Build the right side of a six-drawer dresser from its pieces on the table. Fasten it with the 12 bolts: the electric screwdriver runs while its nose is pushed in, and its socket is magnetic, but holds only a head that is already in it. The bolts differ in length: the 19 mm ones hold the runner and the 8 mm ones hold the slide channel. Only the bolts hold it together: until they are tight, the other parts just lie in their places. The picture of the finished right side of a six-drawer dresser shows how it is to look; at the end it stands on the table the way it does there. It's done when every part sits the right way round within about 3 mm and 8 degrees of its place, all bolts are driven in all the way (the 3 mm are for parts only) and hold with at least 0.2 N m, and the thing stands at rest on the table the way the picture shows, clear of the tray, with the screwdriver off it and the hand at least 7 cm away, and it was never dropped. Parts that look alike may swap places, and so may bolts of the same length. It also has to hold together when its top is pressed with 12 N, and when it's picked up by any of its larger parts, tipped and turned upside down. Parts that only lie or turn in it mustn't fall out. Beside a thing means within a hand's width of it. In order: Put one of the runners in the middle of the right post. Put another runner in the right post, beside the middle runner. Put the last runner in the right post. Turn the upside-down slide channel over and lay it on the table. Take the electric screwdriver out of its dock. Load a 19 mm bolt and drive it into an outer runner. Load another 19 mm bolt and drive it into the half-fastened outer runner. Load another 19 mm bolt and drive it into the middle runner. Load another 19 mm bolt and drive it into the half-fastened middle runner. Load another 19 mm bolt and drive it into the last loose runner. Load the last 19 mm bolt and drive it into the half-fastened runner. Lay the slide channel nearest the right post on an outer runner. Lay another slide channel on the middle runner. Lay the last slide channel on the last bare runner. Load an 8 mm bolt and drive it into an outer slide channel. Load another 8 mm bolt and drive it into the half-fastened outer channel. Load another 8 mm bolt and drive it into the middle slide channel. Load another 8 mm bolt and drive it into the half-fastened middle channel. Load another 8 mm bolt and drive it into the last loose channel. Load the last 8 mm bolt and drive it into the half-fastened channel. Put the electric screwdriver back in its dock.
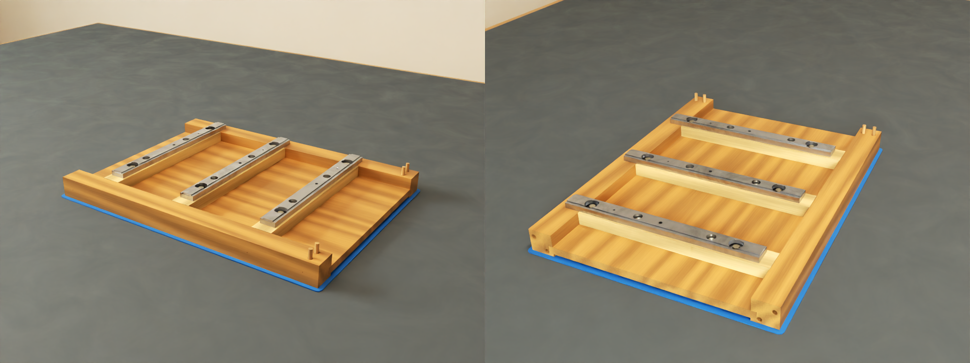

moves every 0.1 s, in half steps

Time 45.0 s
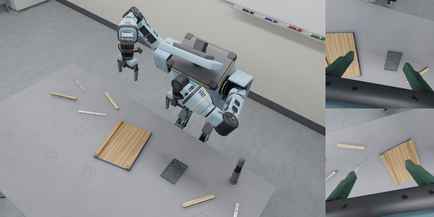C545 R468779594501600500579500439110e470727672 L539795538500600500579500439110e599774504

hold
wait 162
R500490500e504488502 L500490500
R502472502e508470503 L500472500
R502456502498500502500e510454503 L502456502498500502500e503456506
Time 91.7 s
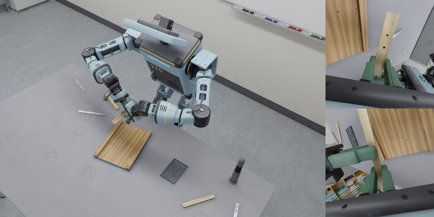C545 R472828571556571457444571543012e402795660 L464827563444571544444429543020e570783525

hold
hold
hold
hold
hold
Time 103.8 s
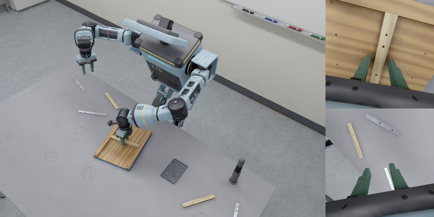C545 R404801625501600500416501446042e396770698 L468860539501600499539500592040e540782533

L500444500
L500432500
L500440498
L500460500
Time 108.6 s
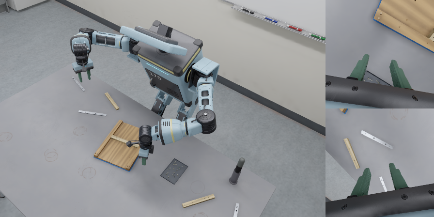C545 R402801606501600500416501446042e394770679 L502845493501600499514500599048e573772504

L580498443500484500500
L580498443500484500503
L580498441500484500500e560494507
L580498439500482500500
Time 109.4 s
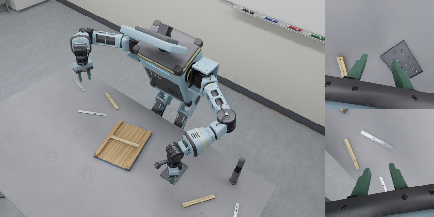C545 R402801606501600500416501446042e394769679 L537845467500600500488500599055e599772508

L578498441500484500500
L580498441500482500503
L580498441500482500500e521496507
L578500443500484500500
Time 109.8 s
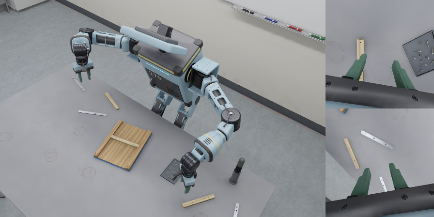C545 R402801606501600500416501446042e394770679 L555845454500600501475499597058e605772509

L573498445498486500500
L562496453498488500500
L544500467500490500500
L527500481500494500505
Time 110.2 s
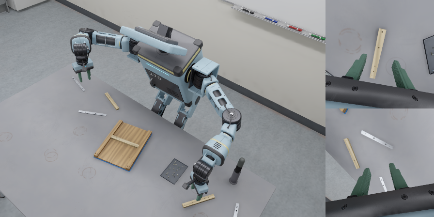C545 R402801606501600500416501446042e394770679 L567844445499600500467499594058e606773510

hold
L502500498
L500500500500500498497
hold
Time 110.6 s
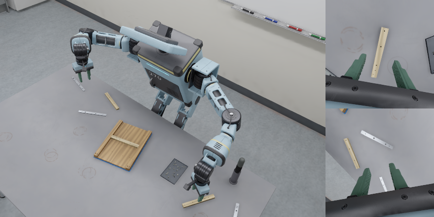C545 R402801606501600500416501446042e394770679 L568844445500600500467500594060e606773510

hold
hold
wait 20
L504508500500500500493
L513526506
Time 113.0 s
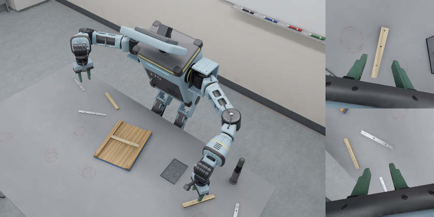C545 R402801606501600500416501446042e394770679 L568846445500600500467500594053e606773510

L523546509500498500489
L527566511
L523572509
L511564505
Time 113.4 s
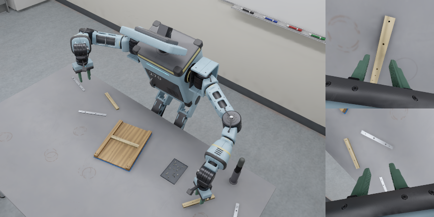C545 R402801606501600500416501446042e394770679 L573860447500600501466500594044e608778511

L502546502
L500526500
L500512500
L500506500
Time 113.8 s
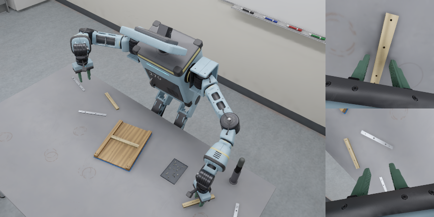C545 R402801606501600500416501446042e394770679 L573865447500600500466500594044e606781510

hold
hold
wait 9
L500500500500500500460
L500502500500500500460
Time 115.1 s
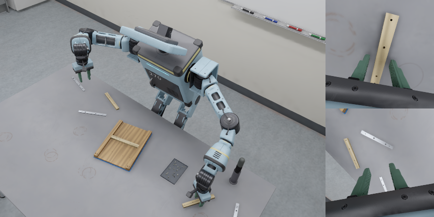C545 R402801606501600500416501446042e394770679 L573865447500600500466500594040e606781510

L500502500500500500460
L500500500
hold
hold
L500498500
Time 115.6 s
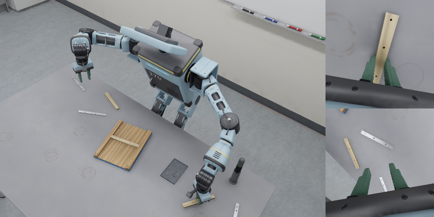C545 R402801606501600500416501446042e394770679 L573865447500600500466500594020e606781510

L500490500
L500480500e506484501
L500468500
L500456500
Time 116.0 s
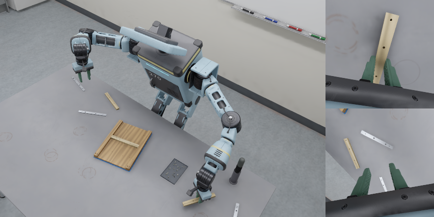C545 R402801606501600500416501446042e394770679 L573860447500600500466500594020e608778511

L502448502
L500448502
L500458500
L500472500
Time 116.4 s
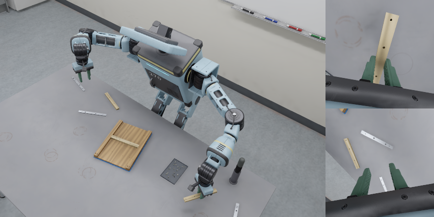C545 R402801606501600500416501446042e394770679 L574850447500600500466500594020e611775512

L500486498
hold
hold
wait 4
B499497500
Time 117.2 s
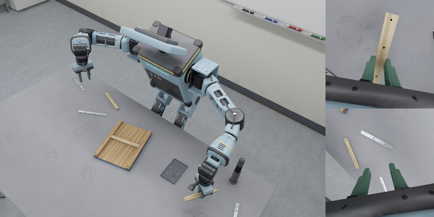C545 R402801606501600500416501446042e394770679 L574849447500600500466500594020e611774512

B498491500
B496484500
B494478500
B493474500
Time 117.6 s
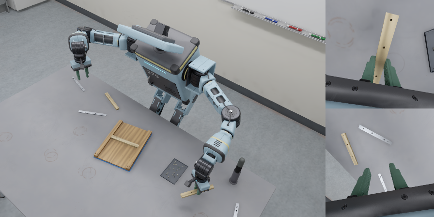C545 R397801612501600500416501446042e390770684 L569849453500600501466500594020e607774517

B493471500
B492468500
B491466500
B491466500
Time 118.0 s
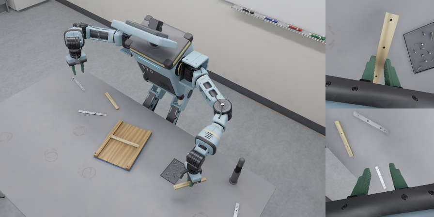C545 R388801624501600500416501446042e381770695 L559849465500600500466500594020e598774528

B492467500
B492470500
B493473500
B494478500
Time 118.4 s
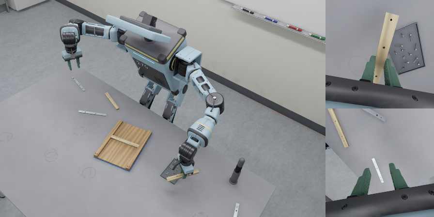C545 R380801634501600500416501446042e372770707 L552849475500600500466500594020e589774539

B496483500
B497489500
B499495500
hold
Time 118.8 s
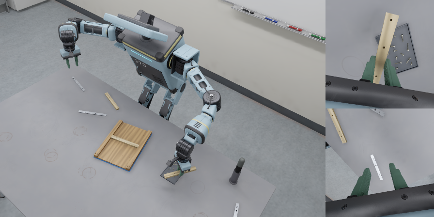C545 R377801638501600500416501446042e369770711 L548848479500600500466500594020e586774544

hold
hold
hold
hold
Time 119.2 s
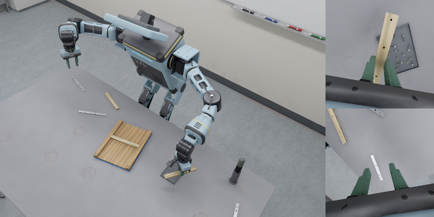C545 R377801638501600500416501446042e369770711 L549849479500600500466500594020e586774543

hold
hold
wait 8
L498500502500498500500
L485500506500488500500
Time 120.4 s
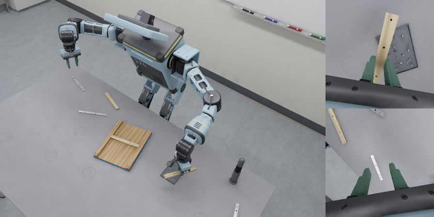C545 R377801638501600500416501446042e369770711 L548849479500600500464500593020e586774544

L466500514500474500500
L441502523500456500500
L422504531500440500500
L411504537500432500500
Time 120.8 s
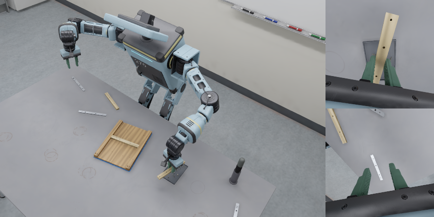C545 R377801638501600500416501446042e369770711 L534849485500600500433500574020e583774542

L405504539500428500500
L405504539500428500500
L404502541500426500500e451494486
L406502541500426500500
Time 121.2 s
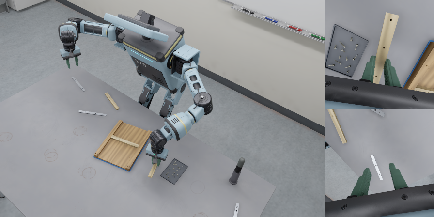C545 R377801638501600500416501446042e369770711 L512850494500600500404500527020e573774539

L406502541500426500500
L406506541500426500500
L404504541500426500500e435498490
L406502541500426500500
